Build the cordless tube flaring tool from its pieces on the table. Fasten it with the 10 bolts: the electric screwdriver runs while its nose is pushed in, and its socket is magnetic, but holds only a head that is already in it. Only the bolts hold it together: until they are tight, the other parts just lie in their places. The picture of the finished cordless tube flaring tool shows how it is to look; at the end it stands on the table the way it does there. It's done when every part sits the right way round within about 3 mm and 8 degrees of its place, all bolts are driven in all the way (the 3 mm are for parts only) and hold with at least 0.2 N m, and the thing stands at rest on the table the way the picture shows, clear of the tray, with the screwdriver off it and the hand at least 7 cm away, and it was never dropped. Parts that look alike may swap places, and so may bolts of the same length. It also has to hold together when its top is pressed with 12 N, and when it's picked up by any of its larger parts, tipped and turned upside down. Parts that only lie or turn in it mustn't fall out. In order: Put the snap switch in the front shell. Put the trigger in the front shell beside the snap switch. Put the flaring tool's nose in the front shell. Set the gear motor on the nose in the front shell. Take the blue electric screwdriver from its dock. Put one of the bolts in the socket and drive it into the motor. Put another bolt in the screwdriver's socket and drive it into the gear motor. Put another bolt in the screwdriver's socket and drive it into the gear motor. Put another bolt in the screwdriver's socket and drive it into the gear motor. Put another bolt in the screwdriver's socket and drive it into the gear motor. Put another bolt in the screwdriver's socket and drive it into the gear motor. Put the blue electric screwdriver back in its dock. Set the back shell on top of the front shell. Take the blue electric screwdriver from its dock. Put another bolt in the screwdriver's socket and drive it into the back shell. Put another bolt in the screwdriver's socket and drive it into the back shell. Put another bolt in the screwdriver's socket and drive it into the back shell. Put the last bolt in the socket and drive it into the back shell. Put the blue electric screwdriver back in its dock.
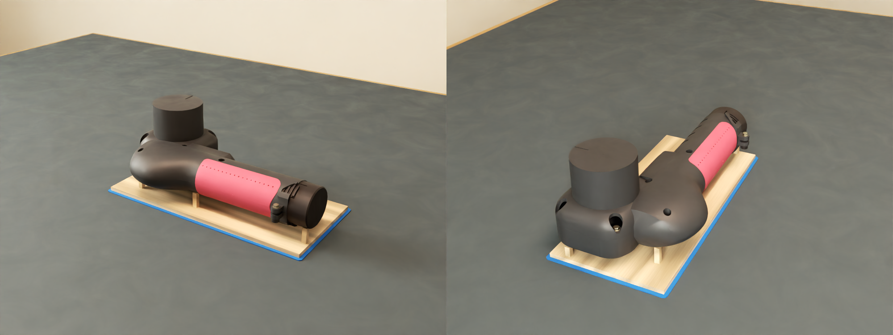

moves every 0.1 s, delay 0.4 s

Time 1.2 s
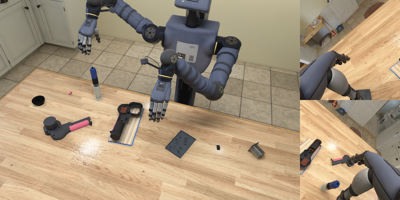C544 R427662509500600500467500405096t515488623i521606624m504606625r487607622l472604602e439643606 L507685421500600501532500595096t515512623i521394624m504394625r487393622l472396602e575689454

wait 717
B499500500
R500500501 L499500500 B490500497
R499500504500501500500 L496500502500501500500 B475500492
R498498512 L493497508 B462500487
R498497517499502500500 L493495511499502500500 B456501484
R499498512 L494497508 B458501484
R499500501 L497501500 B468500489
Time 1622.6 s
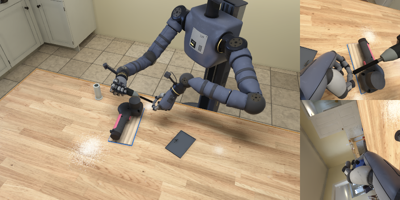C544 R464680453533433433458553426000t537565602i520537570m505536570r491532568l478531567e498722569 L504720462438564546526461588000t518461605i519449607m507455562r490457556l478458551e611679425

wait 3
Rm500508483
hold
hold
L500500501t501492495i501507495
Lt500498499i500502499
Lt500501500i499499500
Lt500503500i498497500
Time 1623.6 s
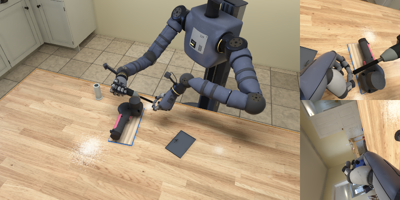C544 R464681453533433433458553426000t537565602i520537570m506536570r491532568l478531567e498722569 L504720462438564546525461588000t518461605i519449607m507455562r490457556l478458551e611679425

Rm499508483 Lt500505501i499496500
Lt500506501i499492500m500501502r500501501l500501501
Lt500503501m500501506r500503503l501502503
Rl501508478 Lm500502507r500502506l500502505
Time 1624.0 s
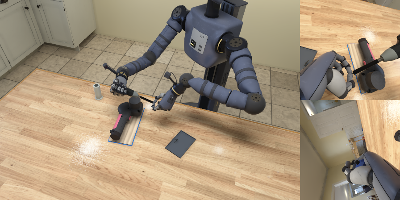C544 R464681453533433433458553426000t537565602i520537570m506536570r491532568l478531567e498722569 L504720462438563546526461588000t518462605i520448607m507455562r490457556l478458551e611679425

Li499498501m500501507r500501504
Lm499500506r500500503
Lr500500502l500500502
hold
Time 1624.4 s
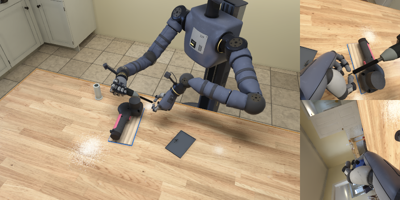C544 R464681453533433433458553426000t537565602i520537570m505536570r491532568l478531567e498722569 L504720462438563546526461588003t518467606i519440607m507457568r490460559l479460554e611679425

Lr500500502l501500502
Rm500508482 Lm500500501r500500502
Rl500508478 Lr500500502l500500502
Lr500500502l500500502
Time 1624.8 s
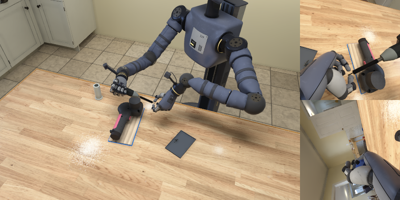C544 R464681453533433434458553426000t537565602i520537570m505536570r491532568l478531567e498722569 L504720462438563546526461588004t518467606i518439608m506457573r490460563l478461557e611679425

hold
hold
hold
hold
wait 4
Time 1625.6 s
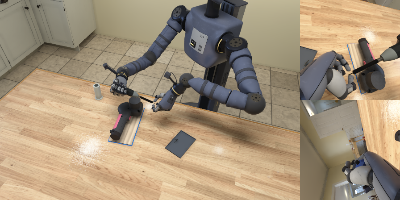C544 R464681453533433434458553426000t537565602i520537570m505536570r491532568l478531567e498722569 L504720462438564546526461588003t518467606i518439608m506457574r490460566l479461560e611679425

hold
hold
hold
hold
hold
Rm501508483
hold
hold
hold
hold
Rm500508483
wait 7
Rm499508483
hold
hold
hold
hold
hold
hold
Rm500508483
hold
hold
hold
hold
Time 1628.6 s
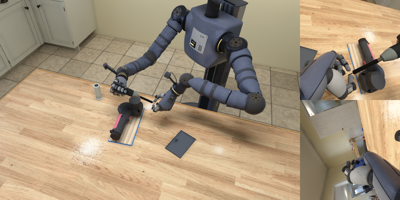C544 R464681453533433434458553426000t537565602i520537570m505536570r491532568l478531567e498722569 L504720462438564546526461588003t518467606i518439608m506457574r490460566l479461560e611679425

hold
hold
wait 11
Rm501508483
hold
